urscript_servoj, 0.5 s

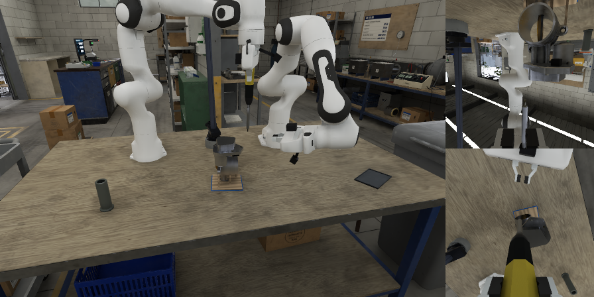R joints 47 -3 4 107 0 75 -14, 405 66 1195, 1 1 -100, 90 -43 0, 30. L joints 12 23 -11 124 60 103 26, 459 162 968, -56 -81 -15, 82 -57 -1, 11. Camera 1310 -239 1325, -89 20 -40, 22 98 -1
servoj([0.8169, -0.0514, 0.0711, 1.8666, 0.0039, 1.3174, -0.2434]) # right
rq_move(159) # right
servoj([0.2080, 0.4054, -0.1839, 2.1633, 1.0470, 1.7924, 0.4607]) # left
rq_move(221) # left

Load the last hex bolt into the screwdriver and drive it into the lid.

servoj([0.9216, -0.2683, -0.0450, 2.1838, -0.0122, 1.2248, -0.2476]) # right
rq_move(255) # right
servoj([0.2553, 0.0074, -0.2623, 2.2583, 0.6988, 1.5241, 0.6820]) # left
